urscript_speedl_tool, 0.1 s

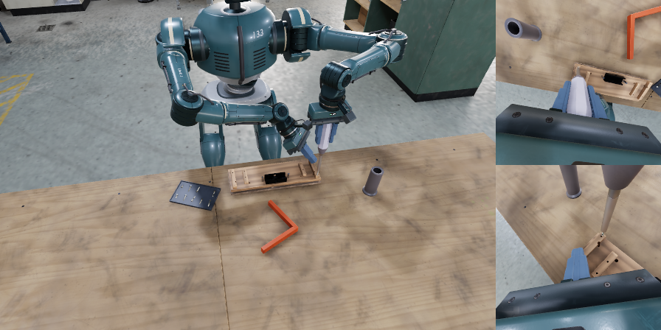R 210 765 799, 61 74 -29, -43 0 -90, 0. L 219 623 740, 0 100 -1, -99 0 -16, 29. Base. Camera 819, -1 70 71, 100 2 0

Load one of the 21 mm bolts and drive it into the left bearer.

speedl(in_tool([0.000, 0.000, 0.000, 0.00, 0.00, 0.00]), a=5) # right
rq_move(255) # right
speedl(in_tool([-0.001, 0.000, -0.022, 0.00, 0.00, 0.00]), a=5) # left
rq_move(254) # left
set_base([0.000, 0.000, 0.00])
